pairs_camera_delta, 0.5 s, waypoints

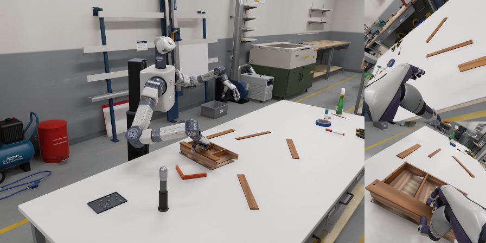R 89 170 1806, -17 85 50, 77 -21 61, 16, tips 17 26 107, 17 69 108, 6 45 63, -10 43 56, -22 42 51. L 361 -176 2403, -3 94 33, -84 -20 50, 96, tips 15 12 123, 21 -106 124, 4 -106 125, -13 -107 122, -28 -104 102. Base. Camera 815, 3 -94 -33

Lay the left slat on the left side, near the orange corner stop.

R: position x=+0 y=+4 z=+2 rotation rx=-0.1 ry=+0.2 rz=+0.1 grip=-15 thumb thumb_x=+2 thumb_y=+17 thumb_z=-8 index index_x=+3 index_y=-16 index_z=-8 middle middle_x=+0 middle_y=+0 middle_z=+0 ring ring_x=+0 ring_y=+0 ring_z=+0 little little_x=+0 little_y=+0 little_z=+0 | L: position x=+0 y=+0 z=+0 | base forward=+0 left=+0 turn_left=+0.0
